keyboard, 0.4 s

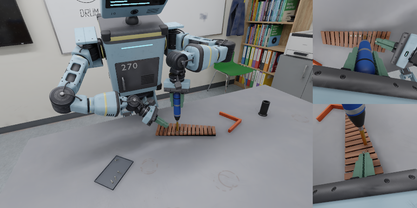R 16 523 703, 79 59 -16, -20 1 -98, 2. L 73 390 683, 0 100 1, -96 0 28, 34. Base. Camera 585, -3 49 87, 100 7 0

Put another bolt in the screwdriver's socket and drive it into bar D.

R> d13 f19 s2 x2 L> d2 f1 w2 x14
